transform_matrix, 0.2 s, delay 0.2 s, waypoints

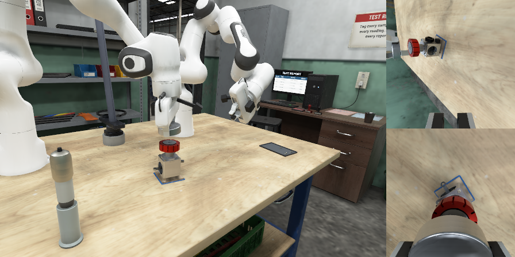R 426 16 180, -1 11 -99, 68 -73 -9, 74. L 437 324 189, 0 -76 -65, -11 65 -75, 14. Camera 1004 -402 389, -71 64 -28, 66 75 5
right matrix: 0.732 0.681 -0.011 0.426 0.678 -0.727 0.106 0.016 0.064 -0.085 -0.994 0.180; gripper: 0.074
left matrix: -0.993 -0.114 -0.004 0.437 -0.071 0.647 -0.760 0.324 0.089 -0.754 -0.650 0.189; gripper: 0.014

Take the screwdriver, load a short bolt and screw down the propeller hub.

right matrix: 0.702 0.712 -0.008 0.427 0.712 -0.702 0.015 0.017 0.005 -0.016 -1.000 0.166; gripper: 0.064
left matrix: -0.958 0.285 -0.007 0.454 0.229 0.754 -0.615 0.389 -0.170 -0.591 -0.788 0.169
